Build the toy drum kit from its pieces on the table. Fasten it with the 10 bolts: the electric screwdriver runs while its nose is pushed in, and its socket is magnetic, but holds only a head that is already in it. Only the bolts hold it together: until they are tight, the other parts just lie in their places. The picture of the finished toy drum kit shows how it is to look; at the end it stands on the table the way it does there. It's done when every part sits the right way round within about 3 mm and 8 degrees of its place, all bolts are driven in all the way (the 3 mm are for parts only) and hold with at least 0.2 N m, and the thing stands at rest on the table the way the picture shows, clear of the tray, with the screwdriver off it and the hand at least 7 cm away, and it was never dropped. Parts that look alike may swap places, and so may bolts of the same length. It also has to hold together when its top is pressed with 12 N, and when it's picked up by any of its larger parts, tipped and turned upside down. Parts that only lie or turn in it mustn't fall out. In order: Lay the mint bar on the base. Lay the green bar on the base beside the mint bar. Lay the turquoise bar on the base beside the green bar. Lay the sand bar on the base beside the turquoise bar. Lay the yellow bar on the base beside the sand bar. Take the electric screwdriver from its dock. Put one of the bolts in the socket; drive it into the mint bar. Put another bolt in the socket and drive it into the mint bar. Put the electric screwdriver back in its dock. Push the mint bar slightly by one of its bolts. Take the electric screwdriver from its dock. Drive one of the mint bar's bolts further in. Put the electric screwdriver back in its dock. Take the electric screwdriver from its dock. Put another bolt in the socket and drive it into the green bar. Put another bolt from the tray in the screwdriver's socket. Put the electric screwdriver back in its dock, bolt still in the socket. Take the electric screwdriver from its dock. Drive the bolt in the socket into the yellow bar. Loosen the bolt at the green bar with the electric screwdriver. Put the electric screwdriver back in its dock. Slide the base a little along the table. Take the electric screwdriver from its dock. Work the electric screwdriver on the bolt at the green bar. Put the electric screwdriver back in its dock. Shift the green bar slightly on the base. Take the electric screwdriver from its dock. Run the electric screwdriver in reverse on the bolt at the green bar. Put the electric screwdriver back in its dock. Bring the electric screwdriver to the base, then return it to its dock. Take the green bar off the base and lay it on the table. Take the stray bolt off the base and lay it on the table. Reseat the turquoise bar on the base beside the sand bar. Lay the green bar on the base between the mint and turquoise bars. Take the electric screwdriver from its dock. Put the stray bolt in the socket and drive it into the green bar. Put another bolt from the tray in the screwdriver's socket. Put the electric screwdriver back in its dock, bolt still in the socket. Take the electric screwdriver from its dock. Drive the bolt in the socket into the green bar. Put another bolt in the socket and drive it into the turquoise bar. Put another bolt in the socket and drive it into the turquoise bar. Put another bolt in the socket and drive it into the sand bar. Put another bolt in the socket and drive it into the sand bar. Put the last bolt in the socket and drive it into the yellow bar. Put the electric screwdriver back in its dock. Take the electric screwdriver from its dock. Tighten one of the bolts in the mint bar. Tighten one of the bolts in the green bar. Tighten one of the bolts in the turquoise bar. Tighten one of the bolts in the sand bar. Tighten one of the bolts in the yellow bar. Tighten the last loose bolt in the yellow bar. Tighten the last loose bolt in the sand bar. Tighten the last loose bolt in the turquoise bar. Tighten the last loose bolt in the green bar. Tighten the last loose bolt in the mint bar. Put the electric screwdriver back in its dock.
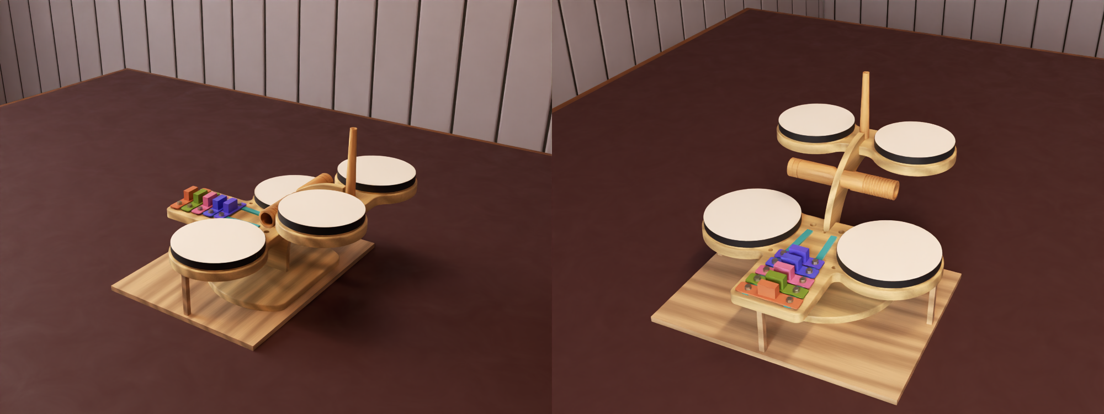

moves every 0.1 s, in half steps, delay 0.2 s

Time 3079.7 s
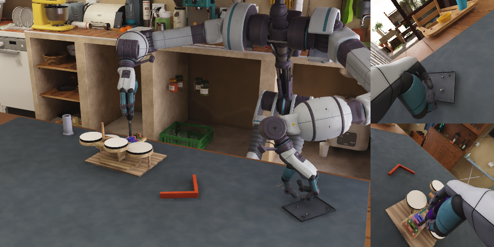C521 R443647664501600501489501401025t522536652i533581654m509582653e448604803 L594689563500600496413502550000t524455633i527428636m508446593e678613603

R497498502
R494498501
hold
R496500498
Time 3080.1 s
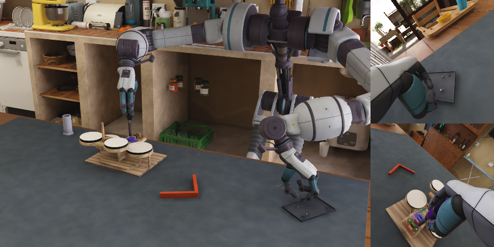C521 R442647665501600501489501401025t522536652i533581654m509582653e448603804 L594689563500600496413502550000t524455633i527428636m508446593e678613603

R500498496
hold
R503500498
R504500500
